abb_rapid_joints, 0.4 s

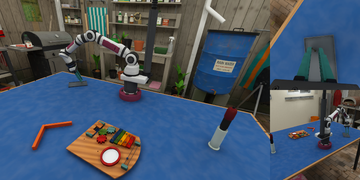R joints 82 61 66 -42 80 -36, -8 -468 39, -34 19 -92, 82 54 -19, 18. Camera 786 292 485, -85 -28 -46, -34 94 7
MoveAbsJ [81.8,60.9,66.5,-42.4,80.2,-36.1], vmax, fine, tool0;
g_MoveTo 18.5;

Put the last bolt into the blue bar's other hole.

MoveAbsJ [73.5,67.9,59.4,-62.7,94.5,-55.8], vmax, fine, tool0;
g_MoveTo 14.5;
